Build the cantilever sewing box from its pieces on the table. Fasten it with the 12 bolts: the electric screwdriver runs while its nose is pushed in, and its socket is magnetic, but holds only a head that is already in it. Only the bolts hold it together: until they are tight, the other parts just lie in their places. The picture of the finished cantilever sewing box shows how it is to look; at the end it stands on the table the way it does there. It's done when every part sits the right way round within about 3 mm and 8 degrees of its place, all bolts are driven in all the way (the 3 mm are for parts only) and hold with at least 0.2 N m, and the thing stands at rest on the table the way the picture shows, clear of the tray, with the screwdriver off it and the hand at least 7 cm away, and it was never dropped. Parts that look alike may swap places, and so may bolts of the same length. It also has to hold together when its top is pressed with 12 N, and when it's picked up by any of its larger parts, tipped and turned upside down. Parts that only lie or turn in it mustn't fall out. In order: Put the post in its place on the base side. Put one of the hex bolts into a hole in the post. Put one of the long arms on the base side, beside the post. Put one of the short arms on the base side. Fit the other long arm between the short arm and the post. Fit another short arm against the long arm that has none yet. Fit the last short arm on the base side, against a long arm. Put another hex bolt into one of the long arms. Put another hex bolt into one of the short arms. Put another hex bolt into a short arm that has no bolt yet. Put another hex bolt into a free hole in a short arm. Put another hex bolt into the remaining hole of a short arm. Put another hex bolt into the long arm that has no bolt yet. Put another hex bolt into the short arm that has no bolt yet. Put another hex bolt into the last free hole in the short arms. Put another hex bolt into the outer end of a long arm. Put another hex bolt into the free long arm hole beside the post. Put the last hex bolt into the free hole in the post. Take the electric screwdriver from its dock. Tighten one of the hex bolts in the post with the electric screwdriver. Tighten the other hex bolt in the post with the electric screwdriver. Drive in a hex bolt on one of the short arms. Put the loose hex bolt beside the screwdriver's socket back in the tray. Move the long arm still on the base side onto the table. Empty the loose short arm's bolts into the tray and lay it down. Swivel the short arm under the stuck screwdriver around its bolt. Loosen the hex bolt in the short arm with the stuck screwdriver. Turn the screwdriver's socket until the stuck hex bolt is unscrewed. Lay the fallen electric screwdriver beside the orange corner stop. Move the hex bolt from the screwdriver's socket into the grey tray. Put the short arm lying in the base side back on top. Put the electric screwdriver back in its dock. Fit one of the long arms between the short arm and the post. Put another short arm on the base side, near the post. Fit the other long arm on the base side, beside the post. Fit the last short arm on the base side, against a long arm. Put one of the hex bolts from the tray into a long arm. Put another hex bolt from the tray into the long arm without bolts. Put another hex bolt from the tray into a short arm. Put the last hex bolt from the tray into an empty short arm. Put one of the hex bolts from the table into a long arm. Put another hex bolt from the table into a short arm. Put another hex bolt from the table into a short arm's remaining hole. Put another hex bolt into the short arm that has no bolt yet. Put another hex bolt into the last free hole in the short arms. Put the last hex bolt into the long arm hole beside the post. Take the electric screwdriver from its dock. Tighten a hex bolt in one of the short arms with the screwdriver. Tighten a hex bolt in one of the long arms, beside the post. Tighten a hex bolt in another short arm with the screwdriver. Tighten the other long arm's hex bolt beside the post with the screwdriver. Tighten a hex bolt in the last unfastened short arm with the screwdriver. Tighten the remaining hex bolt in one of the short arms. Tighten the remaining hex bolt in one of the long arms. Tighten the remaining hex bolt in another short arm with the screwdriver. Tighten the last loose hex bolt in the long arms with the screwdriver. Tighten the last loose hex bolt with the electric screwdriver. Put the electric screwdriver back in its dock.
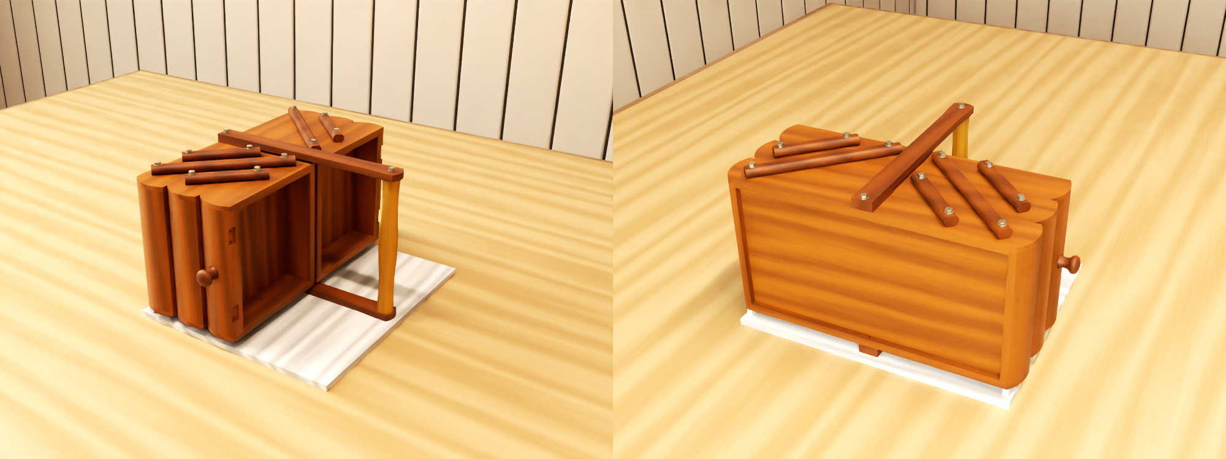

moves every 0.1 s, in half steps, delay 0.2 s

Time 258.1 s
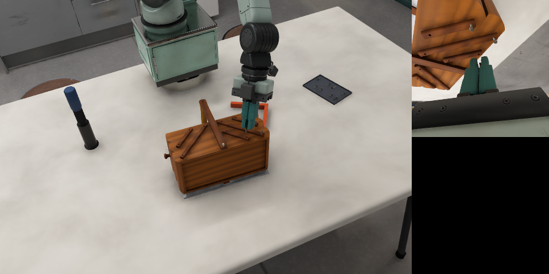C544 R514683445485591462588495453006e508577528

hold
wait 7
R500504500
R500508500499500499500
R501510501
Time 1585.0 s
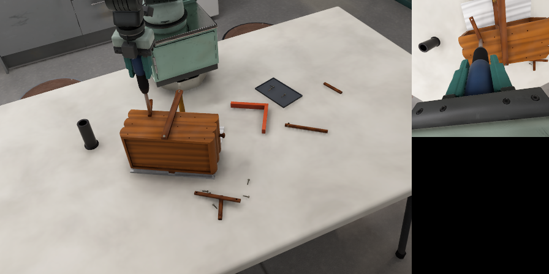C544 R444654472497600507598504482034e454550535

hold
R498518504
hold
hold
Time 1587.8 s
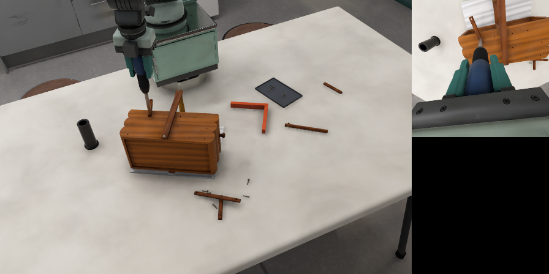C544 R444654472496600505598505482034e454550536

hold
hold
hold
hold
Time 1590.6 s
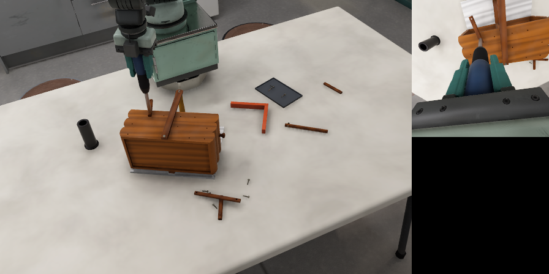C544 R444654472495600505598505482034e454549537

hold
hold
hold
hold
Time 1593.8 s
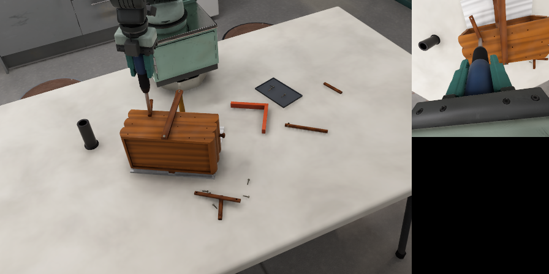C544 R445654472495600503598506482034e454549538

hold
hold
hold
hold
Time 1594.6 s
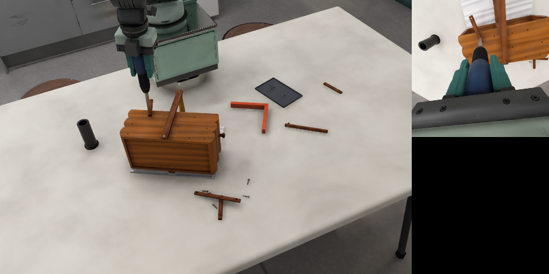C544 R445654472494600503598506482034e454549538

hold
hold
hold
hold
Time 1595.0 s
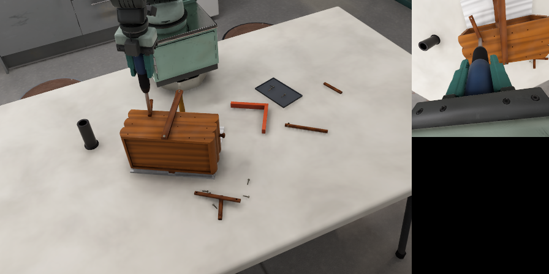C544 R445654472494600503598506482034e454549538

hold
hold
hold
hold
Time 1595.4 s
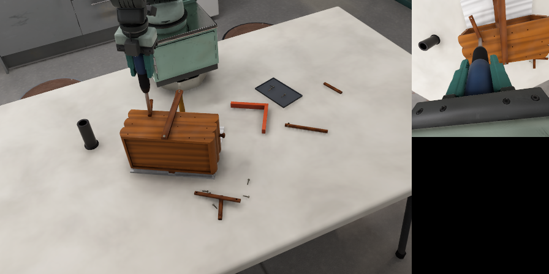C544 R445654472494600503598506482034e454549538

hold
hold
hold
hold
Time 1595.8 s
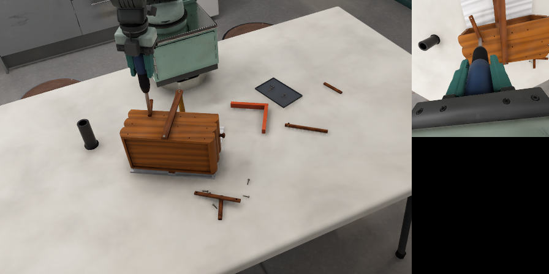C544 R445654472495600503598506482034e454549538

hold
hold
R500518503
R500518503
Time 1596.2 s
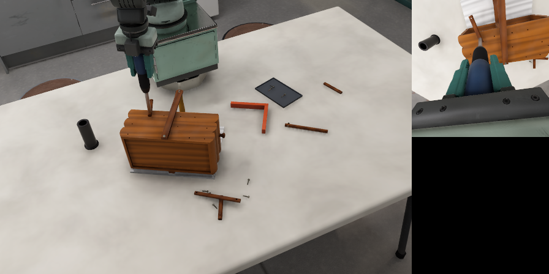C544 R445654472494600503598506482034e454549538

hold
hold
hold
hold
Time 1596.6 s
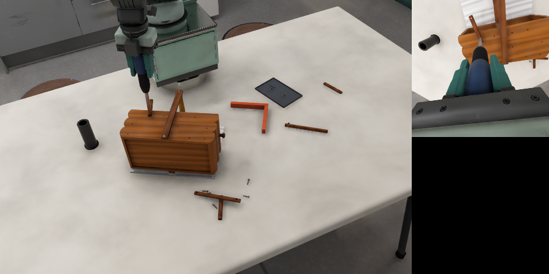C544 R445654472494600503598506482034e454549538

hold
hold
hold
hold
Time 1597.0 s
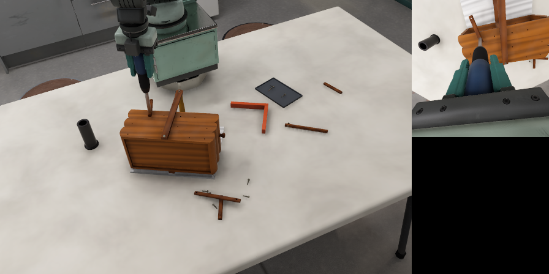C544 R445654472494600502598506482034e454549538

hold
hold
hold
hold
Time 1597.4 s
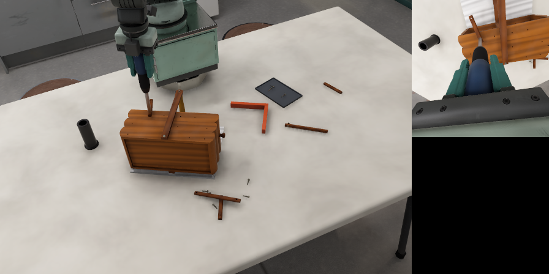C544 R445654472494600503598506482034e454549538

R498518504496500507500
hold
hold
hold
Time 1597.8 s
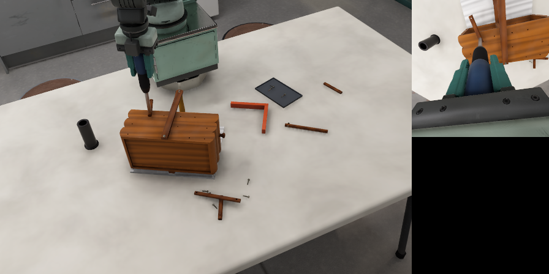C544 R445654472494600502598506482034e454549538

R500518503
hold
hold
hold
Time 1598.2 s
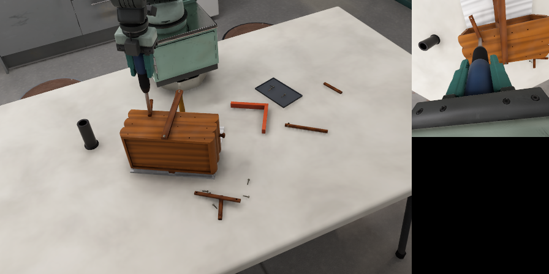C544 R445654472494600502598506482034e454549538

hold
hold
hold
hold
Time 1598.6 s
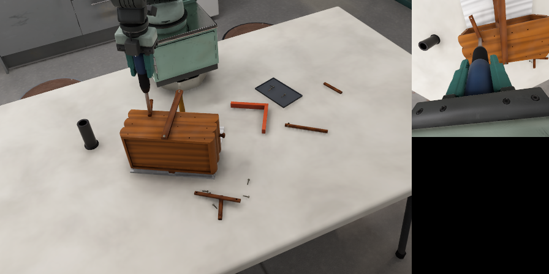C544 R445654472494600502598506482034e454549538

hold
hold
hold
hold
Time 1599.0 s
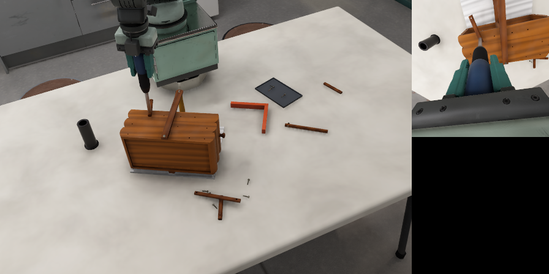C544 R445654472494600502598506482034e454549538

hold
hold
hold
hold
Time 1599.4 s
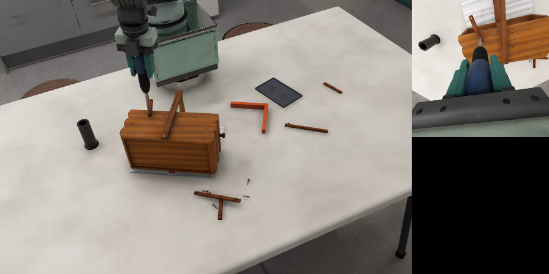C544 R445654472494600502598506482034e454549538

hold
hold
hold
hold
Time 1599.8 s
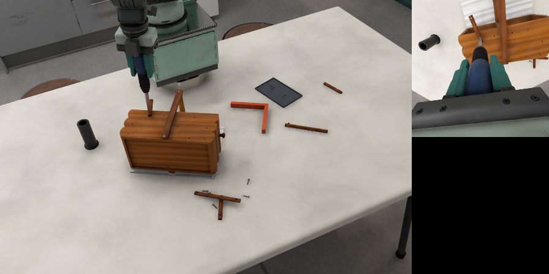C544 R445654472494600502598506482034e454549538

hold
hold
hold
hold
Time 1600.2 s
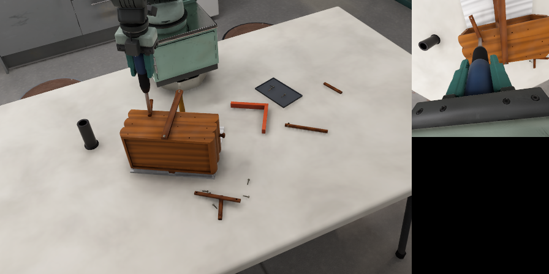C544 R445654472494600502598506482034e454549538

hold
hold
hold
hold
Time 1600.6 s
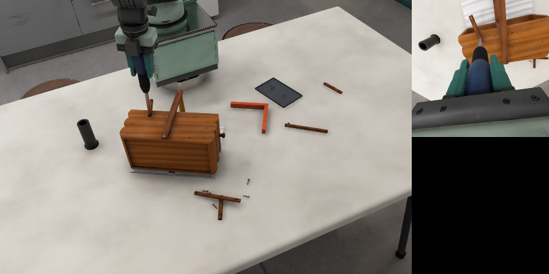C544 R445654472494600502598506482034e454549538

hold
hold
hold
R500518506
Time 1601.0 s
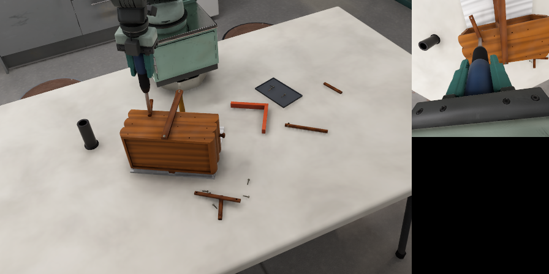C544 R445654472494600502598506482034e454549538

hold
R500518503496500507500
hold
hold
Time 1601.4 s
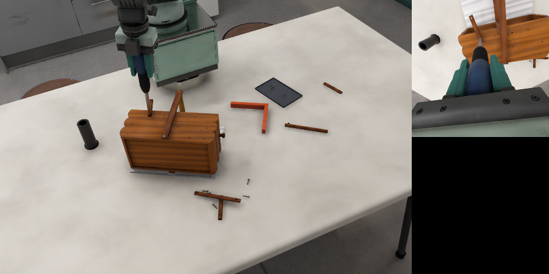C544 R445654473494600502598506482034e454549538

R498518504
hold
hold
hold
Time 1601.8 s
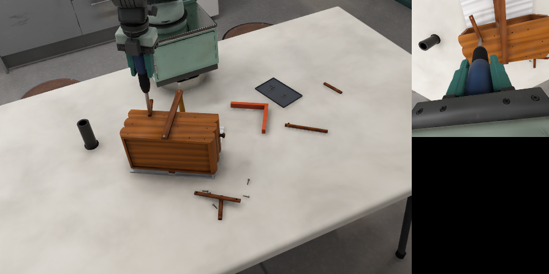C544 R445654473494600502598506482034e454549538

hold
hold
hold
hold
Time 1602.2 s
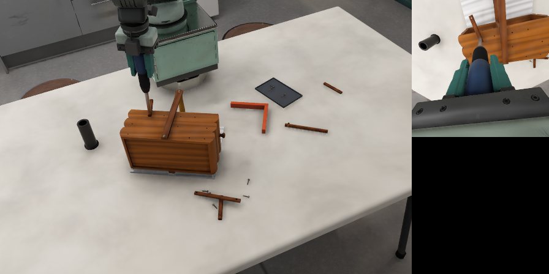C544 R445654473494600502598506482034e454549538

hold
hold
hold
hold
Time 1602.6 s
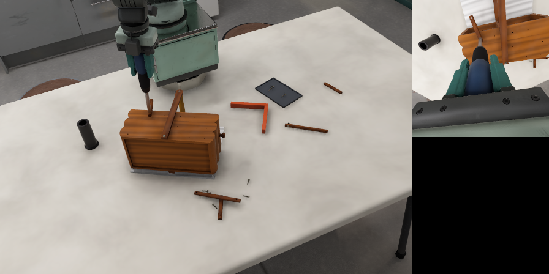C544 R445654473494600502598506482034e454549538

hold
hold
hold
hold
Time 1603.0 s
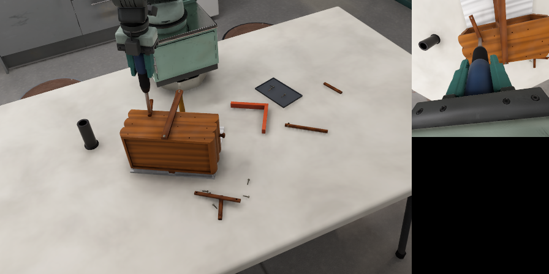C544 R445654473494600502598506482034e454549538

hold
hold
hold
hold
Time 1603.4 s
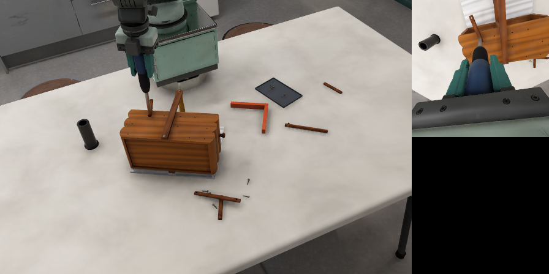C544 R445654473494600502598506482034e454549538

R500516503
hold
hold
R498516504494498505500
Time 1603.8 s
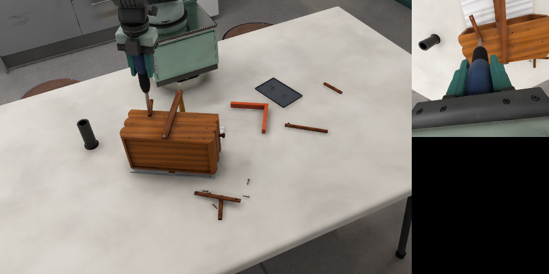C544 R445654473494600502598507482034e454549538

hold
hold
hold
hold
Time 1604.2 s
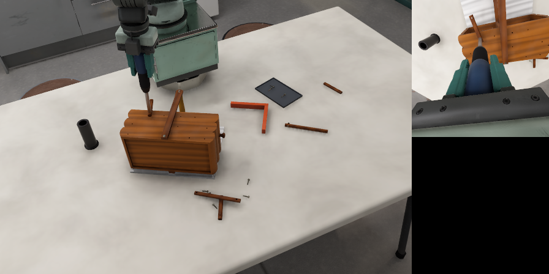C544 R445654473494600501598506482034e454549539

hold
hold
hold
hold
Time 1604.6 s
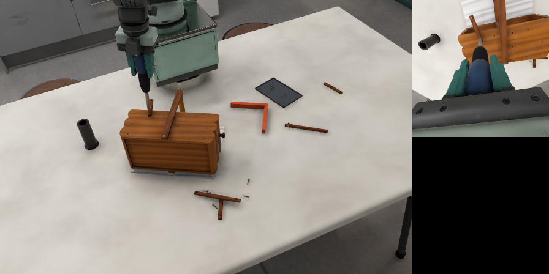C544 R445654473494600501598506482034e454549539

hold
hold
hold
hold
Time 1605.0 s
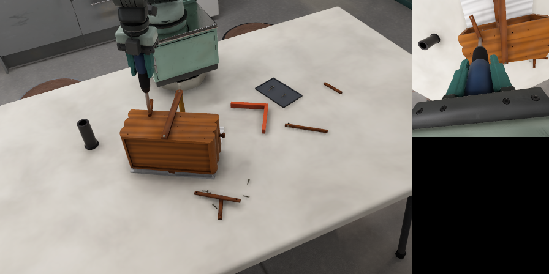C544 R445654473494600501598506482034e454549539

hold
hold
hold
hold
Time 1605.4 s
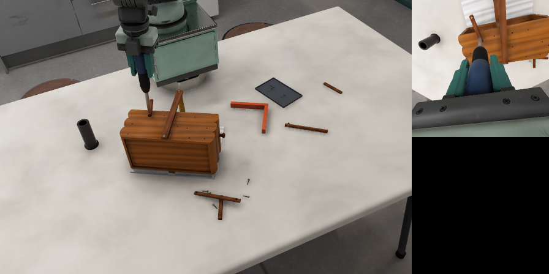C544 R445654473494600501598506482034e454549539

hold
R500516503
R500516503494500505500
hold
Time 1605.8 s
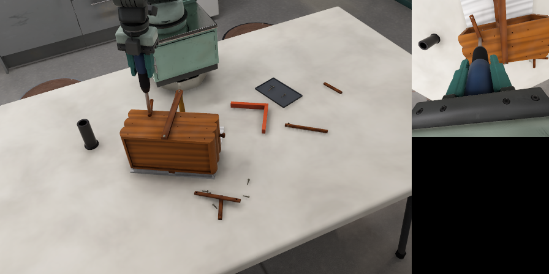C544 R445654473494600501598507482034e454549539

hold
hold
hold
hold
